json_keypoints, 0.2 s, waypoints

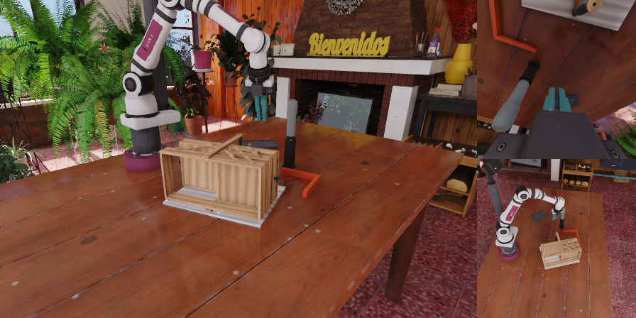R 334 258 184, -16 30 -94, -88 -47 0, 6. Camera 954 -446 395, -67 65 -36, 69 72 -1
{"arm": {"points": [353.6, 221.9, 297.2, 345.4, 263.8, 184.2, 322.4, 251.4, 184.3]}}

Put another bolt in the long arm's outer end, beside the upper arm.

{"arm": {"points": [385.9, 168.2, 305.3, 375.9, 221.8, 197.9, 357.2, 214.5, 197.9]}}
